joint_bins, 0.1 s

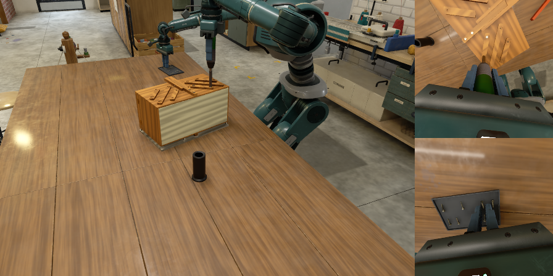R joints 73 48 -82 50 -96 78 -30, 558 -454 785, 1 0 -100, 53 -85 0, 11. L joints 116 61 -93 115 -70 102 36, 381 258 1054, 1 1 -100, -34 -94 -1, 31. Torso joints 345. Base. Camera 506 1301 1373, -9 -84 -53, -99 11 0

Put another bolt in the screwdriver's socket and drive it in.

128 128 128 128 128 128 128 25 99 126 163 128 121 142 132 3 128 128 128 128
